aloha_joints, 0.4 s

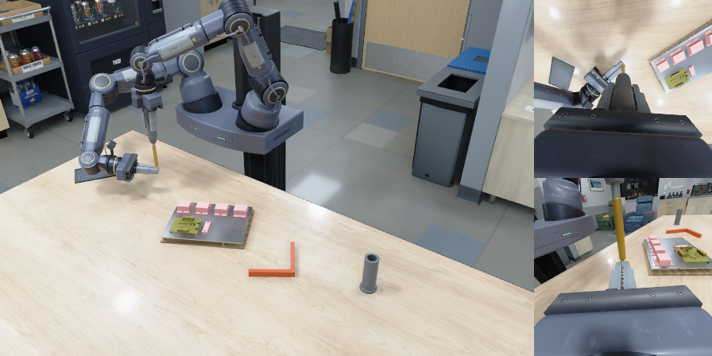R joints 25 88 40 61 5 85 60, 461 0 99, -56 82 -13, 82 57 0, 2. L joints -23 36 12 88 -26 68 35, 458 9 273, 2 -2 -100, 18 98 -1, 31. Torso joints 533. Base. Camera 1390 1195 1007, -67 -51 -54, -60 80 -2
[-0.404, 0.635, 0.205, 1.542, -0.446, 1.185, 0.609, 0.28, 0.435, 1.529, 0.696, 1.072, 0.092, 1.482, 1.039, 0.02, 0.533, 0.000, 0.000, 0.000]

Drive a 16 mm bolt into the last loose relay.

[-0.401, 0.643, 0.201, 1.555, -0.451, 1.163, 0.611, 0.00, 0.435, 1.529, 0.696, 1.072, 0.092, 1.482, 1.038, 0.00, 0.533, 0.000, 0.000, 0.000]
